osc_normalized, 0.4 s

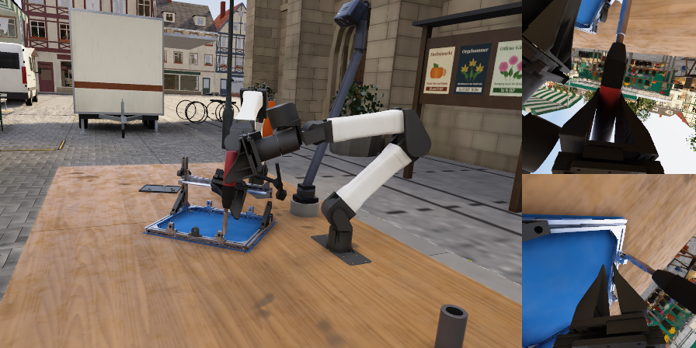R 304 157 69, 40 41 -82, 30 79 54, 13. L 346 203 184, 88 -31 -36, 35 94 4, 31. Camera 655 1112 408, -39 -90 -21, -92 39 5

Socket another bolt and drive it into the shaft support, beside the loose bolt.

[0.000, 0.000, 0.000, 0.000, 0.000, 0.000, 0.64, -0.011, 0.001, -0.014, -0.008, 0.024, 0.006, 0.44]
